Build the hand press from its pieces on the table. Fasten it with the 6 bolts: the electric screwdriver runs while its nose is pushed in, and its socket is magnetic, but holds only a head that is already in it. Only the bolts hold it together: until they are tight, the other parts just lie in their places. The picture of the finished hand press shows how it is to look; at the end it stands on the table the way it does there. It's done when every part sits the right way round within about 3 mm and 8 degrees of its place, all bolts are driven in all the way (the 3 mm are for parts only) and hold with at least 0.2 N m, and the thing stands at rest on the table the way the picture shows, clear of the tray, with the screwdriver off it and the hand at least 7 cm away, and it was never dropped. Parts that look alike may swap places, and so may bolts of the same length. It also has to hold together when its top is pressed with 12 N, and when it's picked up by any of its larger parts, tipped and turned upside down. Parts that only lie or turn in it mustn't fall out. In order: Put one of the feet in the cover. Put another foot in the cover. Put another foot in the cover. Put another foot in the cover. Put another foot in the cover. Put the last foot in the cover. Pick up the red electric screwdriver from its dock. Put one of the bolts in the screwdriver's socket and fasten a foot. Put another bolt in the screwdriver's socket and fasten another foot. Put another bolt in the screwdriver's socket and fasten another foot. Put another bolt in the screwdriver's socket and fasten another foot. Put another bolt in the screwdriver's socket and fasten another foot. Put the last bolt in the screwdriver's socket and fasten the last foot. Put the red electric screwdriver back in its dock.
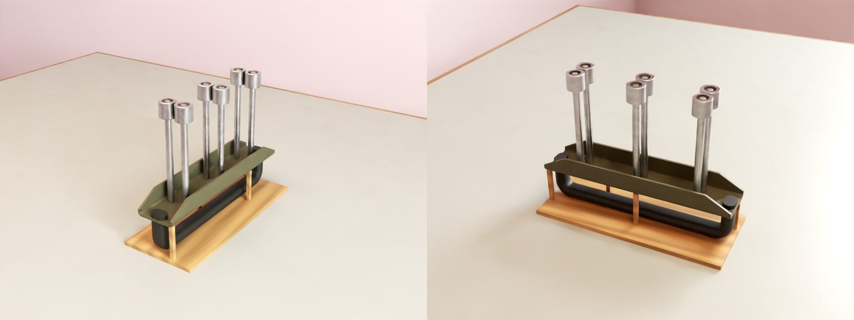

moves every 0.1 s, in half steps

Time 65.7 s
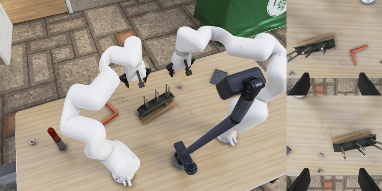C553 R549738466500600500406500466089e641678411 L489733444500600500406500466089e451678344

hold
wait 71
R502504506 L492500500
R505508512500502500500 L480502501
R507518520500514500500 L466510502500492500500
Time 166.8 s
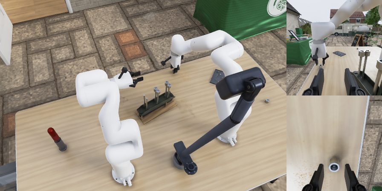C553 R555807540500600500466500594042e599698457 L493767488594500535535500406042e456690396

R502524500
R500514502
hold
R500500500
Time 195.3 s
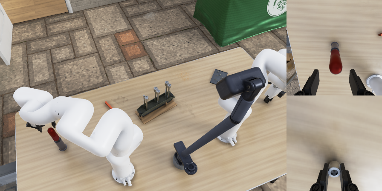C553 R706811469500600500584500554023e643680425 L374755391500600501594500534060e470676346

hold
hold
hold
L500500502
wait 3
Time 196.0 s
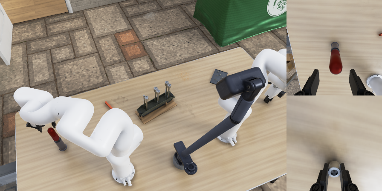C553 R706811469500600500584500554023e643680425 L374755392500600501594500534060e470676346

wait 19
R500490500 L502508500
R500476500 L502518500
R489462515 L504538498
R468458536 L506554498
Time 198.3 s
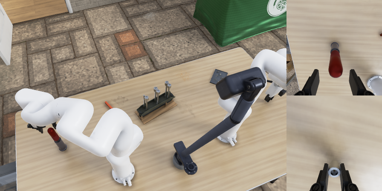C553 R705806470500600501585500553023e640679423 L375759391500600501594500534060e470676346

R447454557 L506560498
R431456563 L502552500
R423460566 L500540500
R417464568 L502532500500500500460
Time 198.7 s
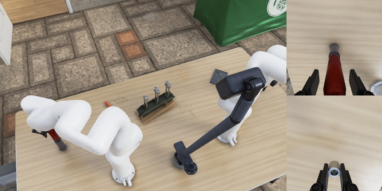C553 R693798481500600500585500553023e631677419 L375769391500600500594500534060e468676348

R417468562 L500516500500500500460
R415468560 L500508500500500500460
R415470556 L500500500500500502460
R412470554 L500500500500500500460
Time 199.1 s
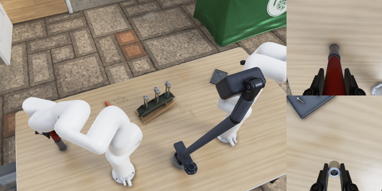C553 R672790496500600500584500554023e626676416 L376773391500600500594500534036e467676349

R406470551 L500498500500500500464
R404468549 L500500500
R402470543e478500497
R404470539
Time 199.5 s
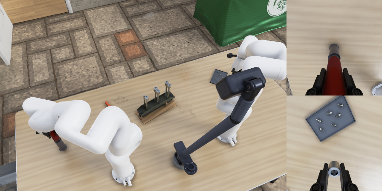C553 R654784505500600500584500554023e621676414 L376773391500600500594500535034e467676349

R402470537
R399472529
R395470525
R397472521
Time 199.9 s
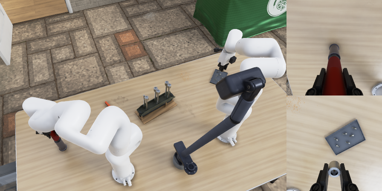C553 R629777512500600500584500554023e619676413 L376773391500600500594500534034e467676349

R397474515
R396472511
R392472505
R394474499
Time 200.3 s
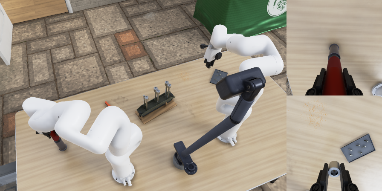C553 R606771514500600500584500554023e617676413 L376773391500600500594500534034e467676349

R392474493
R393474489
R397476483
R395478477
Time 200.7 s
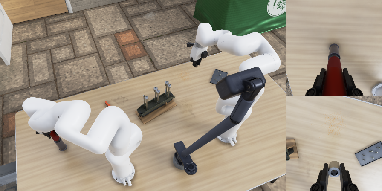C553 R583766512500600500584500554023e616676414 L376773391500600500594500534034e467676349

R394476471
R400478467
R402478463
R404480457
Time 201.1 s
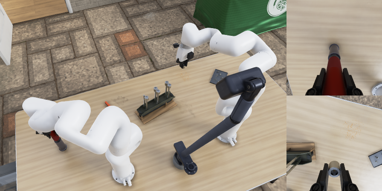C553 R560760504500600500584500554023e615676415 L376773391500600500594500534034e467676349

R406480452
R403482447
R405484440
R411486438
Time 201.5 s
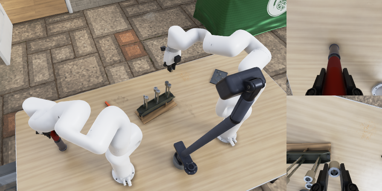C553 R542757494500600500584500554023e614677417 L376773391500600500594500534034e467676349

R411488436
R415490436
R416492428e494508538
R418490422
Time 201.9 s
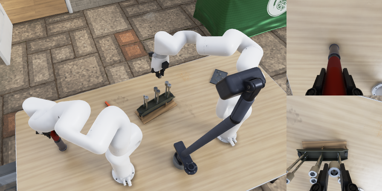C553 R521754478500600500584500554023e612678423 L376773391500600500594500534034e467676349

R424490422
R428494417
R434500419
R438506419
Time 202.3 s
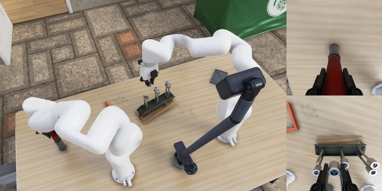C553 R506753460500600500584500554023e608680431 L376773391500600500594500534034e467676349

R455512440
R474516463
R489512484
hold
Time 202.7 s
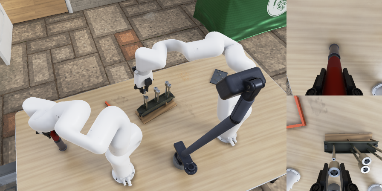C553 R499756451500600500584500554023e604682433 L376773391500600500594500534034e467676349

hold
hold
hold
hold
hold
R500500500
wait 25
R500502500
R500508502
